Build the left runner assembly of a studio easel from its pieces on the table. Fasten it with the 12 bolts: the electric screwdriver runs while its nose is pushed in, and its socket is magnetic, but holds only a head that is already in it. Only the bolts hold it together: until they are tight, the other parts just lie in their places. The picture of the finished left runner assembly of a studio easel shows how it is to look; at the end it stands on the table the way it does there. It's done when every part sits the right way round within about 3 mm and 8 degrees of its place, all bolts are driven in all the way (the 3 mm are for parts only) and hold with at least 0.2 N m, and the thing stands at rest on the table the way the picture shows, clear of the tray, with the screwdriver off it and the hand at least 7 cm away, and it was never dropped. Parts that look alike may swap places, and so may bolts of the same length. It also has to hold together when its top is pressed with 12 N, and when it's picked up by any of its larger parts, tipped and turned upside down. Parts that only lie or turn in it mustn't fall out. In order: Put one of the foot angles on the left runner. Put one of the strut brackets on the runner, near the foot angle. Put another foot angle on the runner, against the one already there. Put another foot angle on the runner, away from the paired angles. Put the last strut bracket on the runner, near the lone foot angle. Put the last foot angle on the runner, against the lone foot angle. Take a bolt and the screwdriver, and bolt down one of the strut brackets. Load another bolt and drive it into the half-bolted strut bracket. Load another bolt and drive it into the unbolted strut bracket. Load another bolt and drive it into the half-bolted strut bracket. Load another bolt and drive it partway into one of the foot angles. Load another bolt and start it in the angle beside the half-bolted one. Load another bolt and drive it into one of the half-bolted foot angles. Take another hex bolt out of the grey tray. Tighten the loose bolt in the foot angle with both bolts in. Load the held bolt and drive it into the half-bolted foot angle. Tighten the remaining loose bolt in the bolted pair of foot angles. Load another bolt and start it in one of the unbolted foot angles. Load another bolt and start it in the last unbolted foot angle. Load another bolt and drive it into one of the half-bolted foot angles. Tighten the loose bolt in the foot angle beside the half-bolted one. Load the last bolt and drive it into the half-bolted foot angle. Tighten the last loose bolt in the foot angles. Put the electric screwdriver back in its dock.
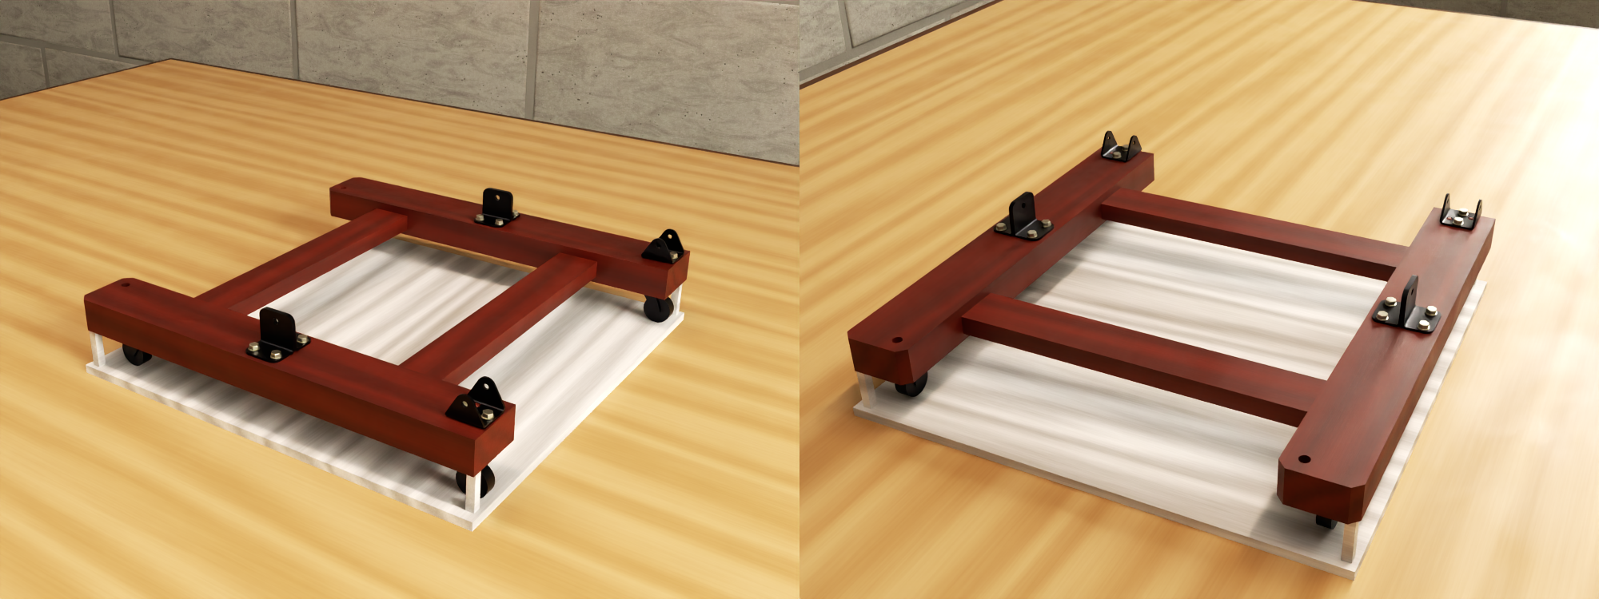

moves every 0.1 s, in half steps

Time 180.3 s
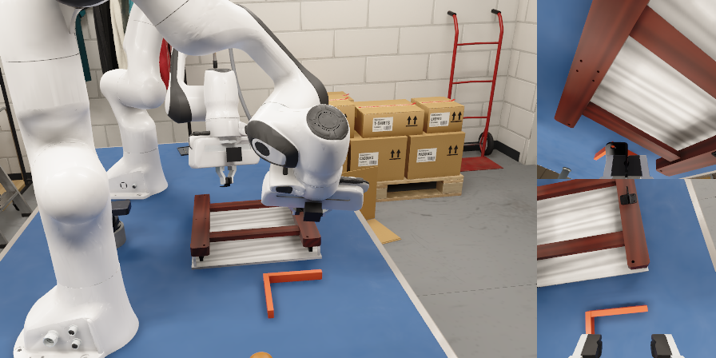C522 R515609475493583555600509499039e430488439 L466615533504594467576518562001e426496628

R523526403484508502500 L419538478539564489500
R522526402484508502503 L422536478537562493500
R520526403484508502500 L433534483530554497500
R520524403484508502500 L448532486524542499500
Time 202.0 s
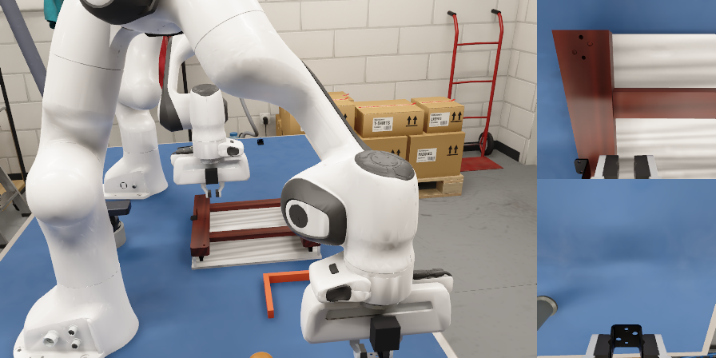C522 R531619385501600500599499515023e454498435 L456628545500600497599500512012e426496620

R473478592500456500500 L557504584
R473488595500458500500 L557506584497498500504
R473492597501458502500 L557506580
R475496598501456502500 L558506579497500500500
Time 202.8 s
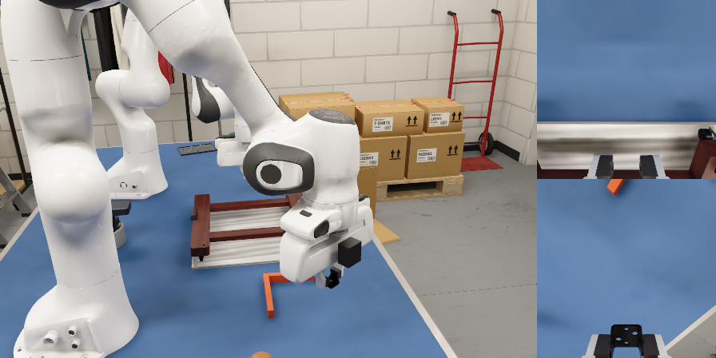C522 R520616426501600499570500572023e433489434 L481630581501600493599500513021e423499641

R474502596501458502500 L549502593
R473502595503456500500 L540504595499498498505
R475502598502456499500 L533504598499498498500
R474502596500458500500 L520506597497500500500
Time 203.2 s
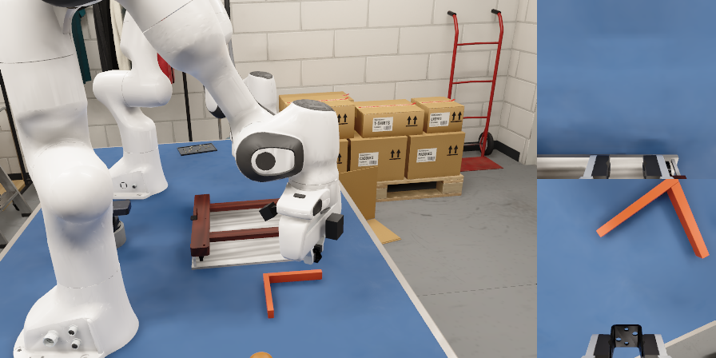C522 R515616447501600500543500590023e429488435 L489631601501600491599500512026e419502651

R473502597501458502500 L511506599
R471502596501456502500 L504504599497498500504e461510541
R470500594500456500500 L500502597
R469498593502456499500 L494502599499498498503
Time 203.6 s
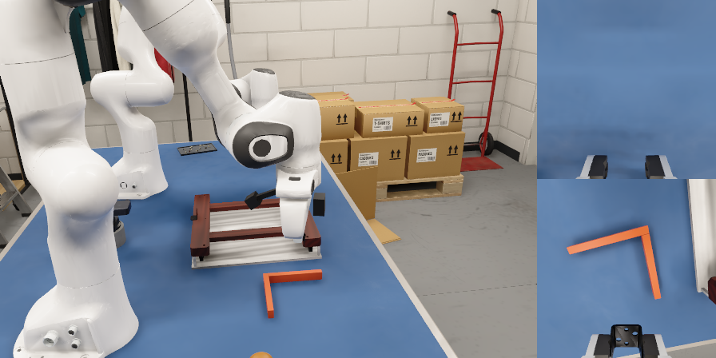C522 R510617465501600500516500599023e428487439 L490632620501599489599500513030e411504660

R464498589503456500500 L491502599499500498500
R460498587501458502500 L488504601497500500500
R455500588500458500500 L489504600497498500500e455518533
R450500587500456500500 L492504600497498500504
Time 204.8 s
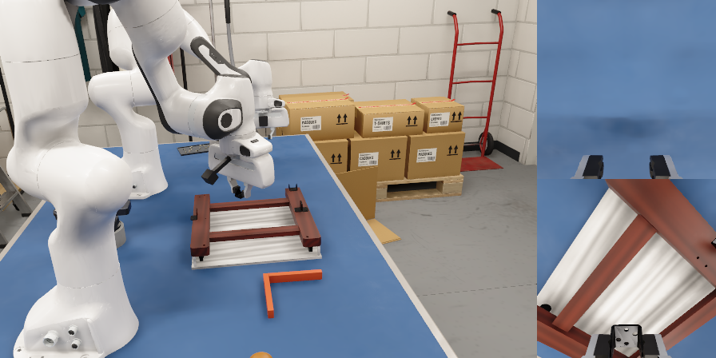C522 R474617521501600500424500565023e423488451 L484634687503599483599499513037e388516677

R437498579500456500500 L492500600
R437498579501456502500 L492500603499500498500e487532522
R437498579501456502500 L492502603499500498500
R438500578500456500500 L490506602497500500500
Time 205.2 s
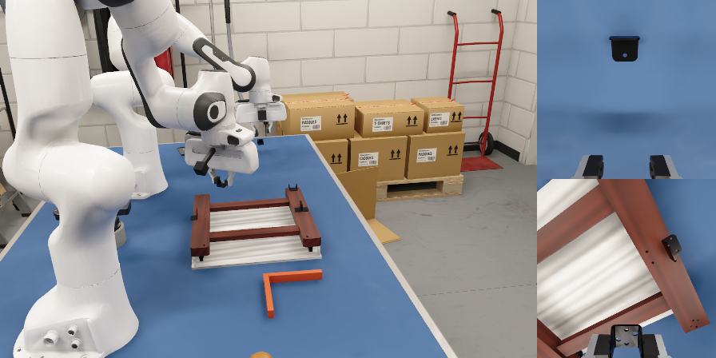C522 R463617536500600500409500540023e423490457 L483634706503598481599499513037e385523682

R437504579502458499500e492512543 L494510599
R439512580503458500500 L495516594
R444520576503456500500 L495518578500498500500
R451528568500460500500 L494516556e505534516
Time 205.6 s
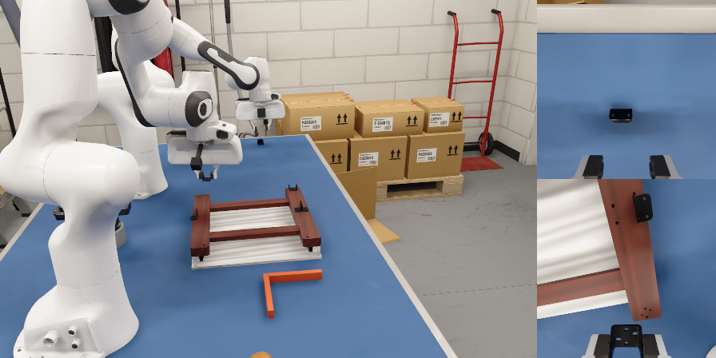C522 R450619553500600500400500509023e422493468 L481637726503598480599500513037e387531687

R461536559500466500500 L497516532500500500500
R474540542503474500500 L499512516500500500500
R488534524503484500500
R496520511
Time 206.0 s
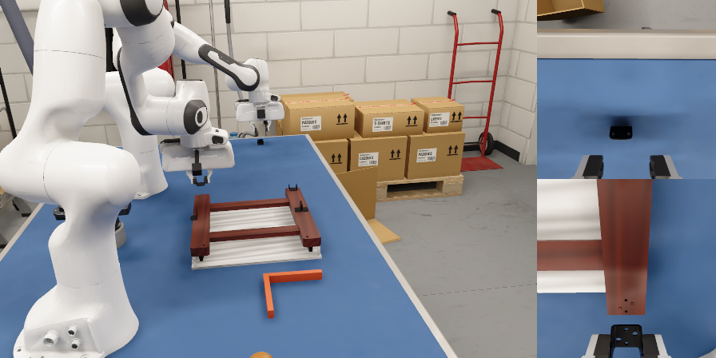C522 R443627563500600500401500488023e423498477 L481639730503598479599500513037e387535689

R502508503 L502500499
R503502500
R502502499500500500500
hold
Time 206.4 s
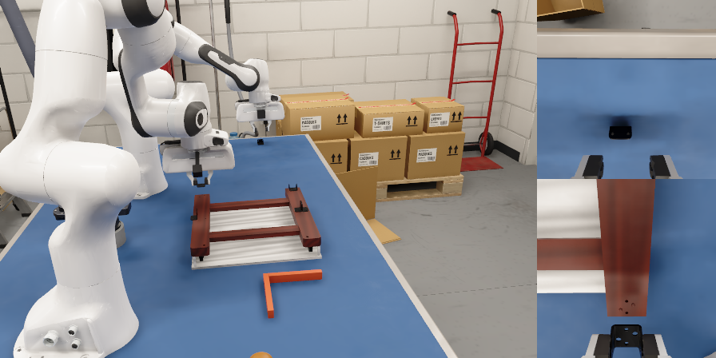C522 R444628563500600501401500488023e424499478 L481639730503598480599500513037e387534689

hold
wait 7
R500504500
R499510498
R499520498
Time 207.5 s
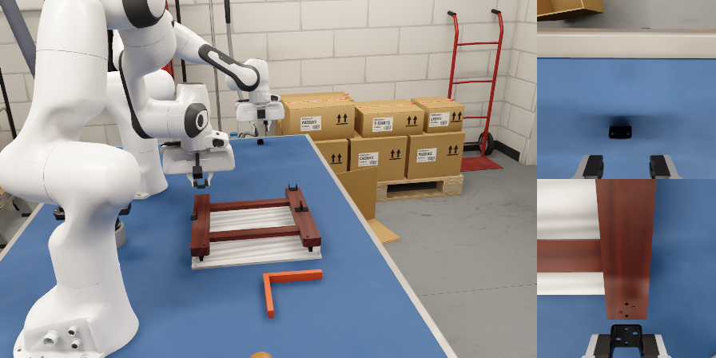C522 R443629563500600501401500488023e424499479 L481639730503598480599500513037e387534689

R499528498
R499528498
R500520500
R500512500
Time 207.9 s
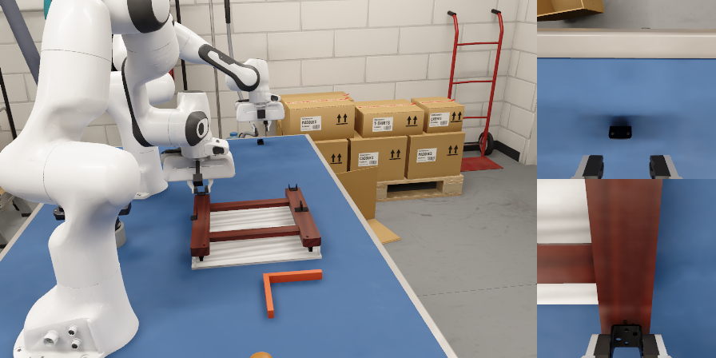C522 R443634563500600501401500488023e425502482 L481639730503598480599500513037e387534689

R500506500
R500504500
R502504499
R502504499
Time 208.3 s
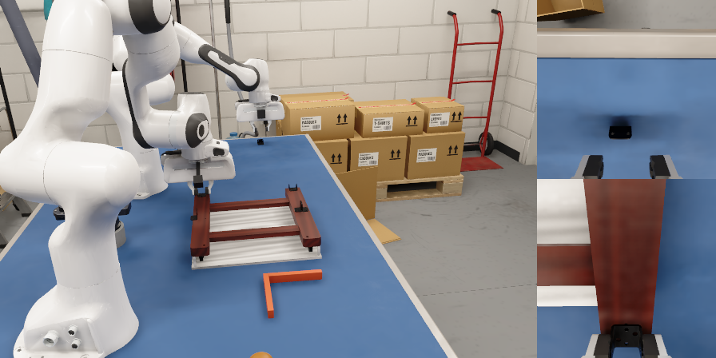C522 R443635563500600501401500488023e425502483 L481639730503598480599500513037e387534689

R500504500
R500504500
R500504500
hold
hold
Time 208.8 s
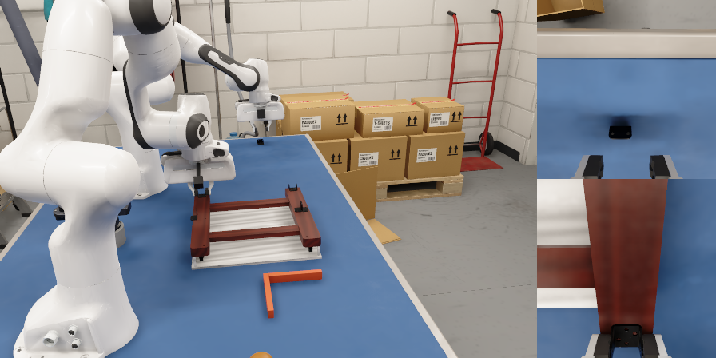C522 R444636563500600501401500488023e425503483 L481639730503598480599500513037e387534689

R500502500500500500515
R500502500500500500508
hold
hold
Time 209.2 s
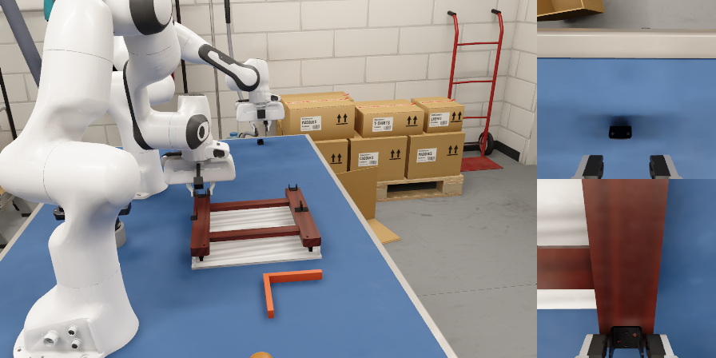C522 R443636563500600501401500488031e425503483 L481639730503598480599500513037e387534689

hold
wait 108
L498506497
L495514496
L492524493500498500500
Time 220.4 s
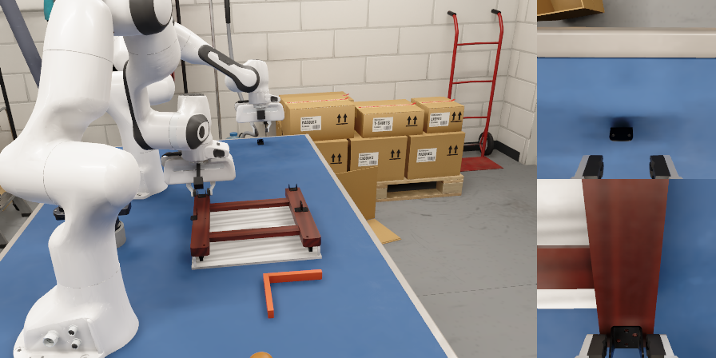C522 R443636563500600501401500488031e425503483 L481640730503598480599500513037e387535689

L492528493
L497522492
L499514496
L500510497
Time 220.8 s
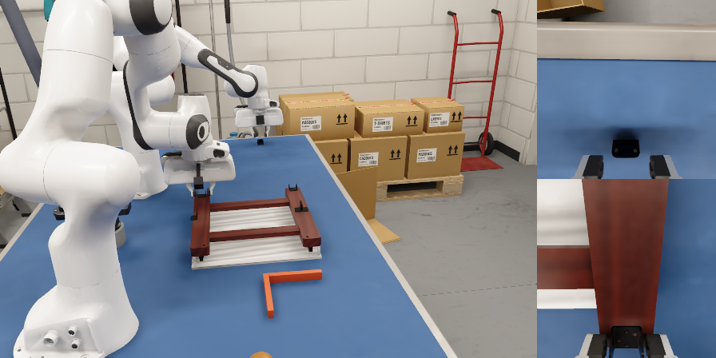C522 R444636563500600501401500488031e425503483 L480645728503598480599500514037e387536689

L499510498
L500508497
L500510497
L500510497
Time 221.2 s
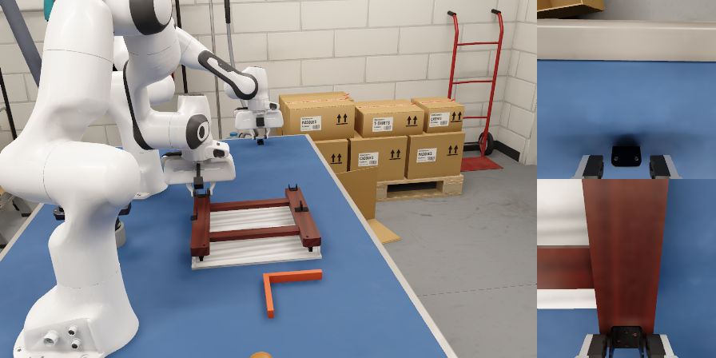C522 R443636563500600501401500488031e425503483 L479647728503598480599500514037e387537690

L500510497
L500506497
L499506498
L498504501
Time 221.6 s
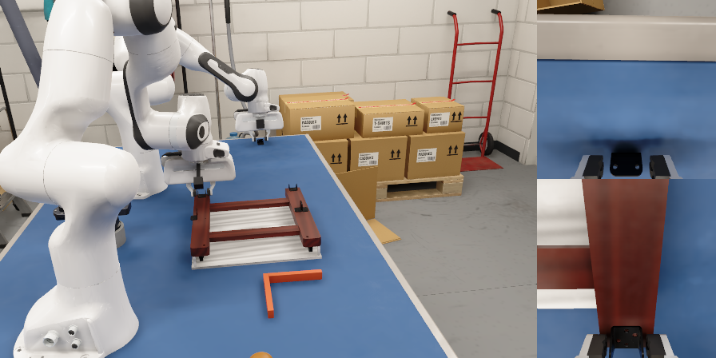C522 R443636563500600501401500488031e425503483 L480649727503598480599500514037e388538690

L500506500
L500506500
hold
L500502500
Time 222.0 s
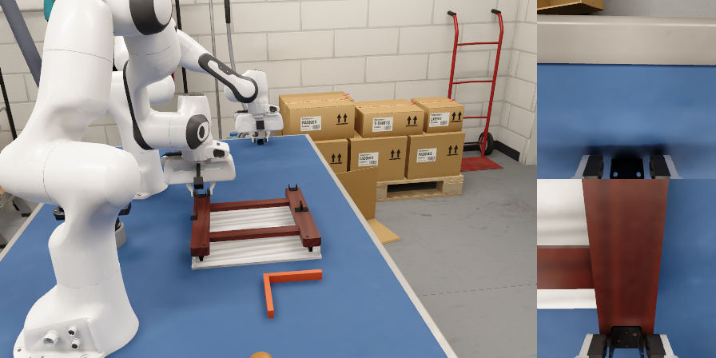C522 R444636563500600501401500488031e425503483 L479650727503598480599500514037e388539690

L500500500500500500485
hold
L500500500
hold
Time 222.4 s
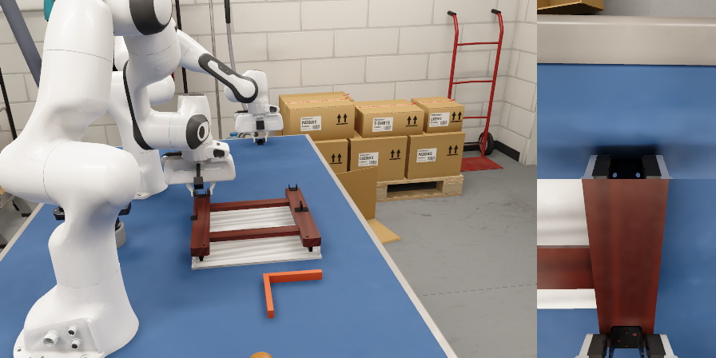C522 R444636563500600501401500488031e425503483 L479650727503598480599500514025e388539690

hold
L500500500500500500496
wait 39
R500496500 L502498499
R498490501 L502490496
R498480501 L502478486
R500474500 L503466470497500500500
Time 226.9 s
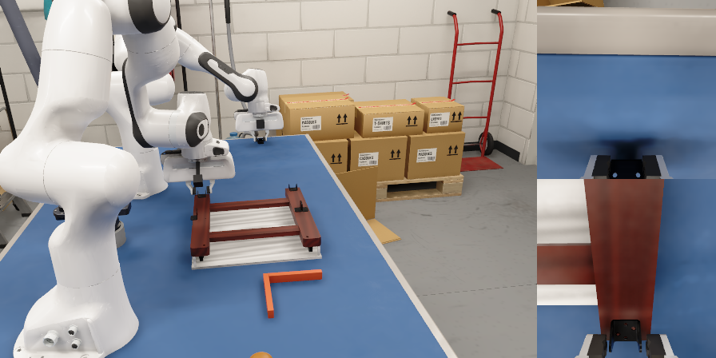C522 R443634563500600501401500488031e425502482 L480648726503598480599500514025e388537690

R503472498500504500500 L508462450494500499500
R505478496503512500500 L512462429492500499500e483472487
R510484493504526502503 L512466412489500498500
R516484488508546504500 L511470404489500498500
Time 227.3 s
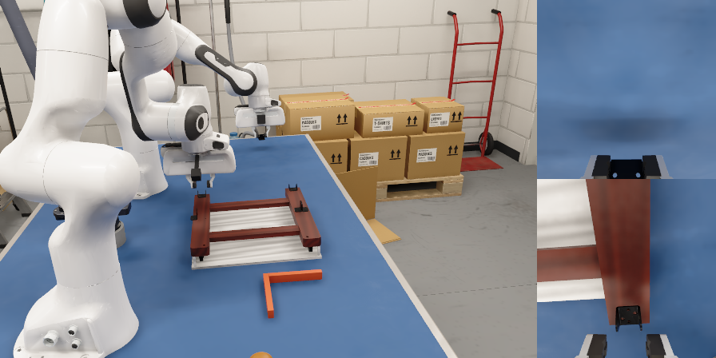C522 R444629562500600502400500494031e424499478 L481641714504597476599500515025e384530686

R525482484511562504496e492486479 L514474400489502498500
R530478480512570506500 L514480400487502500500
R532478479513574510492 L514482400487500500500
R536478478514576512500 L515482399489500498500e494492495
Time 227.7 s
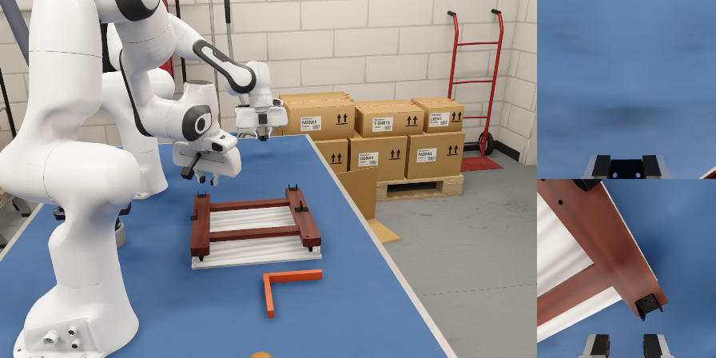C522 R450624558498599512412492547026e423496473 L484635691505594467599500514025e383525684

R537478475512576513500 L515480399489502498500
R535476477511576514500 L514480400487502500500
R535476477512574516496 L515478402489500498500
R534480475511574519500 L513480403488500497500
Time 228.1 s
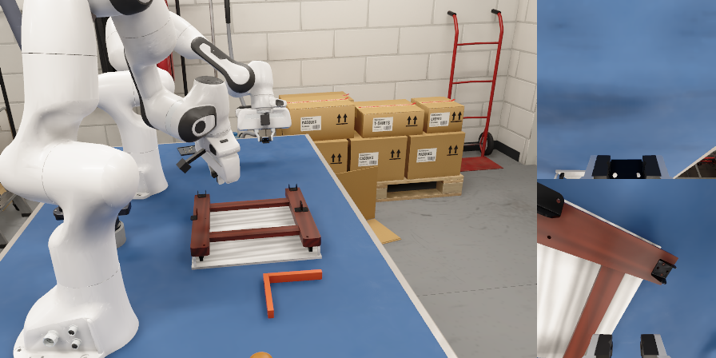C522 R457620553497598522447480582022e423493467 L487632672505592461599500514025e383523682

R535480477511572522500 L512478402488500497500
R535478477509572523500 L512478402489500498500
R537474475509572526497 L512478399489500498500
R537474475510572527507 L514478400489502498500
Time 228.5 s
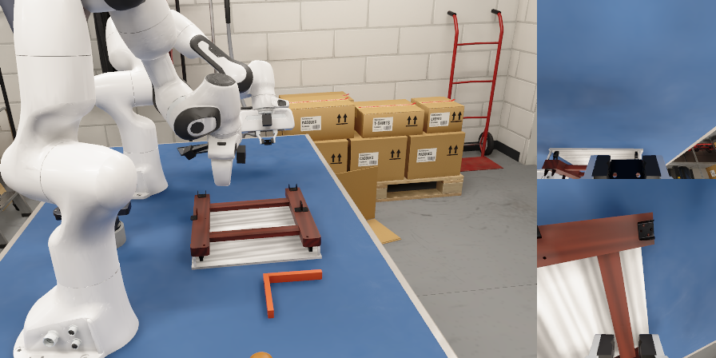C522 R465615547496594533509467594019e423491461 L490626648507588453599500514025e385521681

R537476475510570530500 L515478402489502498500
R535478477508570531500 L515478402489502498500e520510507
R535478477509570533496 L514480400489500498500
R533476478509568536500 L514478400488500497500
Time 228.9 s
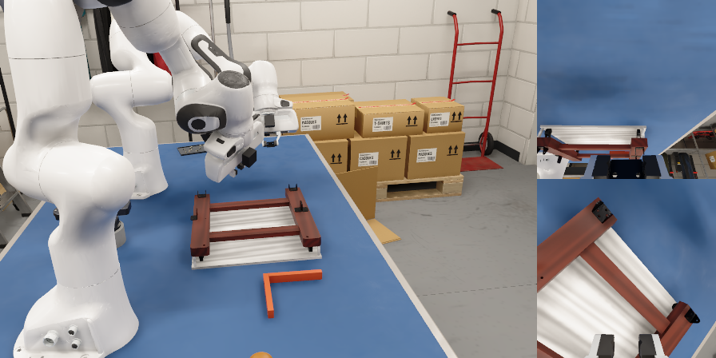C522 R473610542495590543563469572019e422489456 L493622627507584447599500514025e390522682

R535474477509566536494 L512478399489500498500
R535474477509566538500 L511478400489500498500
R535478477508564541500 L510478398489502498500
R535478477508562541500 L511478400488500497500
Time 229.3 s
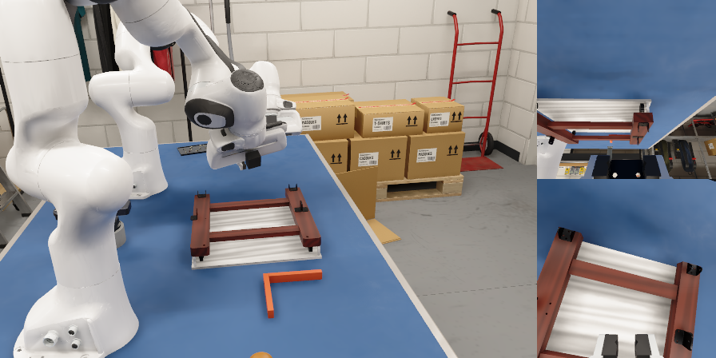C522 R479605538494586551593486535013e422488451 L495618608508580441599500514025e398523682

R537478475508562544500 L512478399488500497500
R535476477509562546500 L514476400490500497500
R535478477507562547503 L514476400490500497500
R535478477508560548500 L514476400489500498500
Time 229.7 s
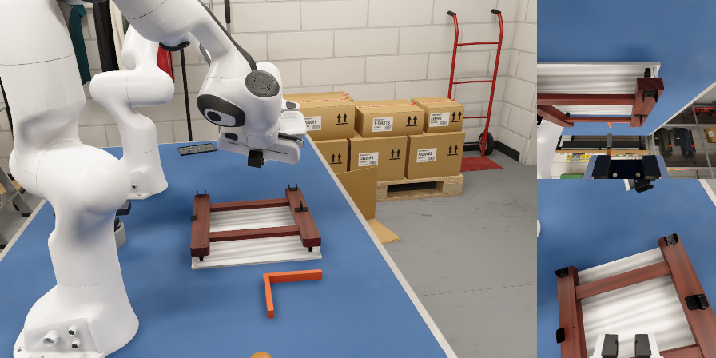C522 R486600533492580560598518488013e422487447 L497613587509576435599500514025e410524679

R535478477507558550500 L514478400489502498500
R535476474506556552496 L515478402489500498500
R532480476506550548500 L512482412490500497500
R527484483506538538500 L508488430492500496500
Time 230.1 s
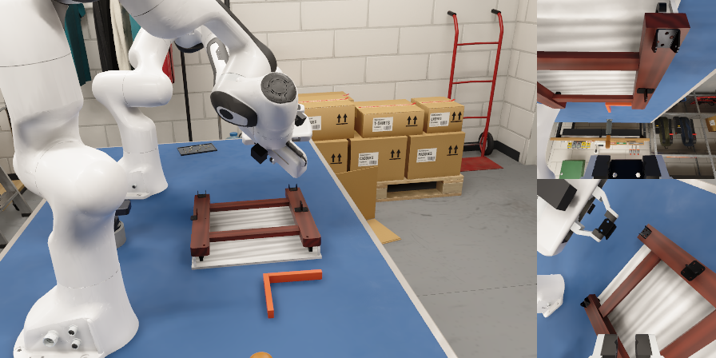C522 R495595527491572569566556450012e422487444 L500607563509570429599500513025e424525673

R519488489505528531500 L507490445493500498500
R517488490503526528500 L506492451494500499500
R521488492504528532500 L510490446494500499500
R528490494504534539500 L513486433492500499500
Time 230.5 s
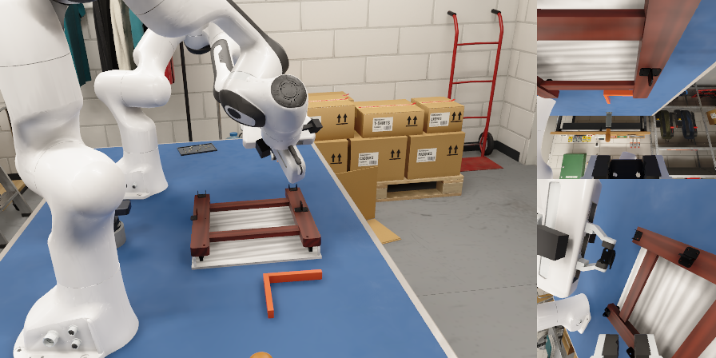C522 R499592525490568573538570440012e423487443 L502605551510566426599499513025e433526668

R530498500504534539500 L512486432492500499500
R525508514503526530500 L508490447
R518516521503514518500 L503494468
R508518521502506506500 L503498488499500498500
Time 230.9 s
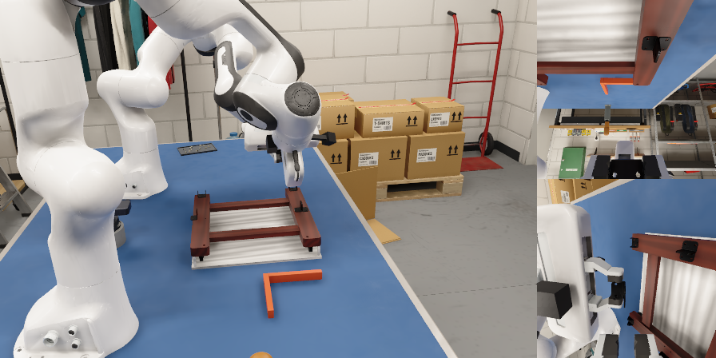C522 R504593527489564577509577437012e428488447 L503603540510563423599500513025e440526661

R502512516
L498500501
R500502500500500500500
L500500500
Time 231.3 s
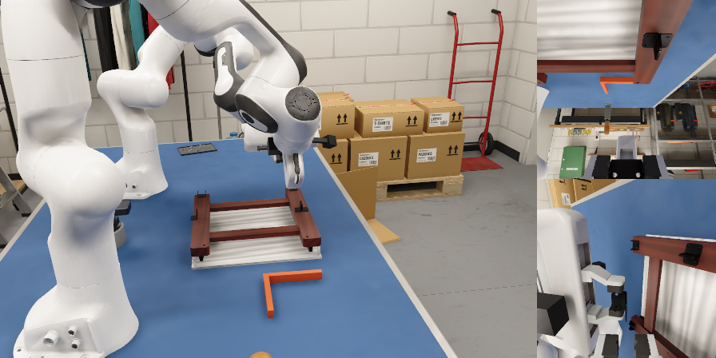C522 R505595529490563577508577437012e429489449 L503603540510563423599499513025e440527661

hold
hold
hold
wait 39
R498502504
